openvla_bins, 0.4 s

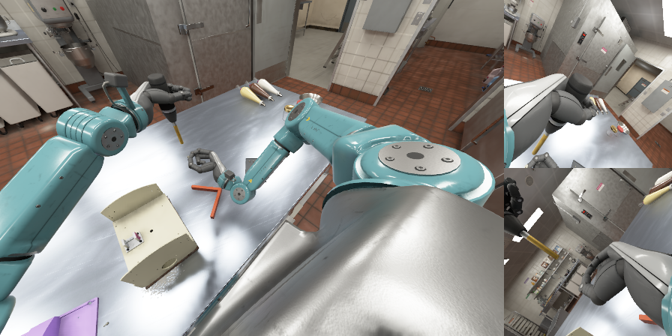R -218 -31 565, -98 -10 -14, -2 -76 65, 0, tips 19 40 106, 19 53 108, 7 45 64. L -171 -192 435, 78 -29 56, 59 63 -50, 0, tips 15 -43 123, 21 -48 125, 5 -40 122. Base. Head -48 48. Camera 613, 0 -66 -75

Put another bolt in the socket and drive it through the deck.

128 128 128 128 128 128 0 128 128 128 128 128 128 128 128 128 124 140 151 128 113 113 0 128 128 128 128 128 128 128 128 128 128 128 128 128 128
